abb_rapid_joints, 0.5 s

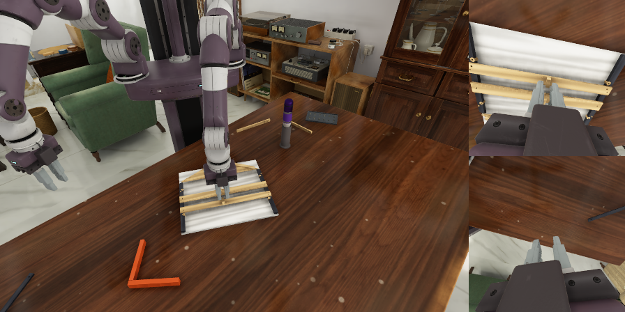R joints 26 38 17 83 0 42 -84, 471 -387 977, -1 1 -100, 85 -53 -1, 25. L joints -18 53 36 62 -1 29 16, 492 53 816, 1 0 -100, -3 -100 0, 15. Torso joints 774. Base. Camera 1050 -6 1423, -76 15 -63, 23 97 -5
T_ROB_R: MoveAbsJ [25.9,38.5,17.0,83.1,0.0,41.8,-84.2], vmax, fine, tool0;
T_ROB_R: g_MoveTo 25.0;
T_ROB_L: MoveAbsJ [-17.6,53.2,35.9,61.7,-0.7,28.8,15.8], vmax, fine, tool0;
T_ROB_L: g_MoveTo 14.8;
Set_torso [773.9];
Set_base [0.0,0.0,0.0];

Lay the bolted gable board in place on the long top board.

T_ROB_R: MoveAbsJ [27.9,61.5,13.6,62.6,0.3,42.3,-73.3], vmax, fine, tool0;
T_ROB_L: MoveAbsJ [-6.4,39.4,37.1,71.3,-0.6,31.5,15.4], vmax, fine, tool0;
Set_base [0.0,0.1,0.0];
